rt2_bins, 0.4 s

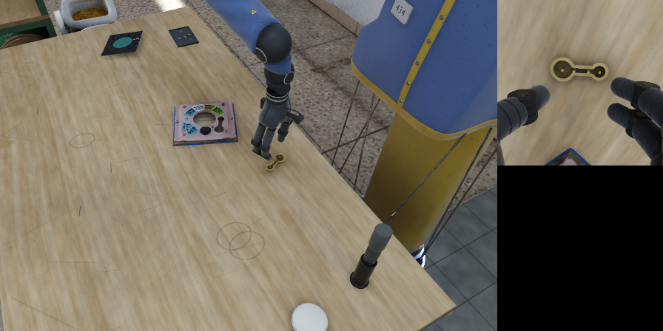R 425 -143 849, 0 0 -100, 91 42 0, 63, tips 0 -44 177, 15 42 178, -15 42 178. Base. Camera 877 565 1696, -31 -59 -75, -89 45 1

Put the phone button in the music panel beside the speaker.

0 122 137 98 128 128 130 149 128 128 128 128 128 128 128 128 128 128 128 128
